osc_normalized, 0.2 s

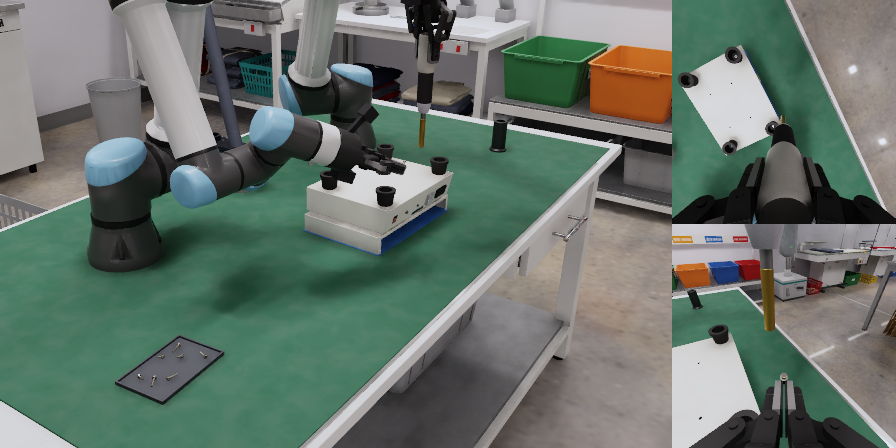R 510 -120 201, 46 79 -40, 87 -50 0, 2. L 534 -53 420, 0 1 -100, 88 -47 0, 34. Camera 1165 -1284 704, -51 75 -43, 83 56 1

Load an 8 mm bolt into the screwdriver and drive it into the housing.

[0.000, -0.001, 0.000, 0.000, 0.000, 0.000, 1.00, -0.013, -0.133, -0.019, 0.000, -0.013, -0.035, 0.42]
